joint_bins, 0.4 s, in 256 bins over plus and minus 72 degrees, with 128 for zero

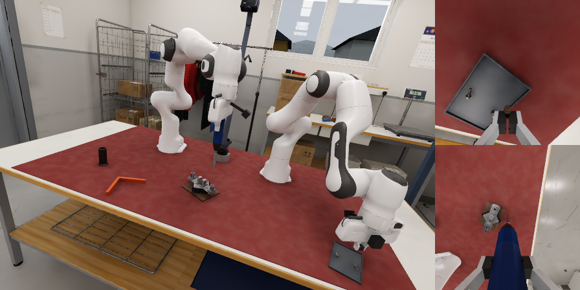R joints 38 15 9 94 -2 71 -43, 508 96 363, 0 0 -100, 100 0 0, 34. L joints -30 31 -2 121 3 28 -13, 542 672 55, 0 0 -100, -38 92 0, 3. Camera 1262 304 576, -90 -25 -35, -31 94 13

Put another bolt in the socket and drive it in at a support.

128 128 128 128 128 128 128 77 128 123 133 131 137 138 134 1
